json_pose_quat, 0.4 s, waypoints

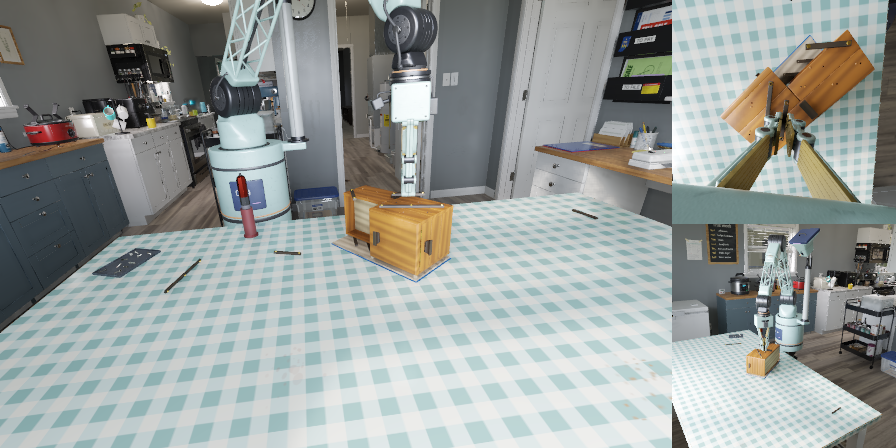R 578 481 192, -1 1 -100, -96 27 1, 7. Base. Camera 1327 231 430, -92 8 -39, 11 99 -6
{"arm": {"position": [0.578, 0.481, 0.192], "rotation": [0.002, -0.606, 0.796, 0.007], "gripper": 0.007}, "base": [0.000, 0.000, 0.000]}

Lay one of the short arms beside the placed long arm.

{"arm": {"position": [0.578, 0.480, 0.179], "rotation": [0.001, -0.604, 0.797, 0.004], "gripper": 0.000}}
